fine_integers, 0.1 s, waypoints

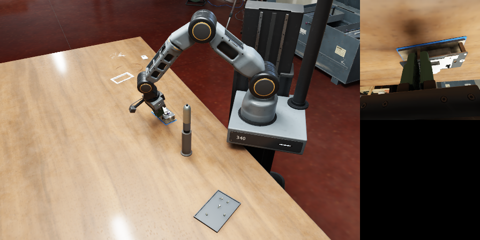R 68 -429 50, -24 19 -95, -64 -77 1, 6. Base. Camera 1202 -32 934, -76 -20 -61, -25 97 0
6825,-42897,4955,-28306,10206,4500,603,0,0,0

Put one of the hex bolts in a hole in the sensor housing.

6825,-42897,4555,-28284,10146,4550,367,1,-1,-13
